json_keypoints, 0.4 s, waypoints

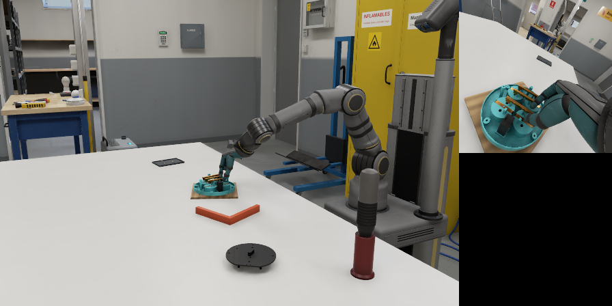R 562 -132 51, 32 -5 -94, 0 -100 6, 5, tips 13 27 104, 13 52 105, 5 37 60. Base. Camera 1079 1083 448, -40 -89 -23, -91 41 -1
{"arm": {"points": [522.8, -125.0, 164.7, 561.7, -119.0, 50.7, 561.8, -144.1, 52.2], "thumb": [12.7, 26.8, 104.4], "index": [13.0, 52.3, 105.4], "middle": [5.5, 36.7, 59.8]}, "base": [0.0, 0.0, 0.000]}

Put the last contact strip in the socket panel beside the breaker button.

{"arm": {"points": [521.4, -124.4, 184.7, 560.4, -118.4, 70.6, 560.4, -143.7, 72.1], "thumb": [12.9, 27.1, 104.4], "index": [13.0, 52.4, 105.4], "middle": [5.5, 36.7, 62.1]}}
